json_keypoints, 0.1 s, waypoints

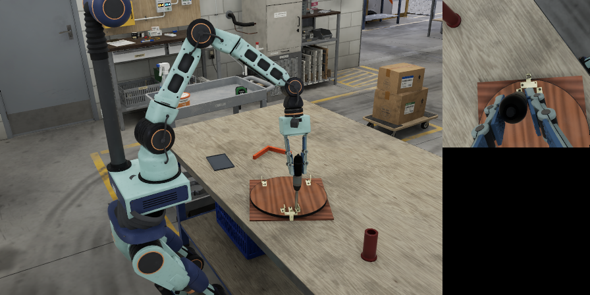R 461 -207 950, -10 -27 -96, -95 32 0, 30. Base. Camera -314 -1274 1635, 38 83 -41, 90 -44 -6
{"arm": {"points": [472.6, -175.0, 1064.7, 485.0, -215.5, 949.6, 437.5, -199.3, 949.8]}, "base": [0.0, 0.0, 0.000]}

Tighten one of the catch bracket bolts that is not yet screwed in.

{"arm": {"points": [481.3, -175.4, 1064.1, 476.8, -215.2, 949.6, 447.0, -196.6, 949.7]}}
